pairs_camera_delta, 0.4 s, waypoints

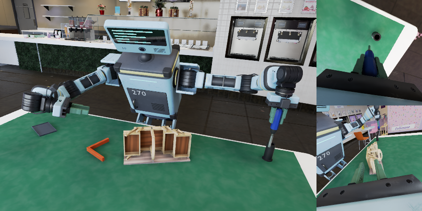R -313 21 901, 94 18 30, 22 38 -90, 30. L 521 66 916, -4 92 38, 98 10 -15, 29. Base. Camera 1386, 3 -93 -38

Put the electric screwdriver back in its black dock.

R: position x=+0 y=+0 z=+0 | L: position x=+32 y=-23 z=+31 rotation rx=+0.0 ry=-2.2 rz=-0.8 grip=-28 | base forward=+0 left=+0 turn_left=+0.0
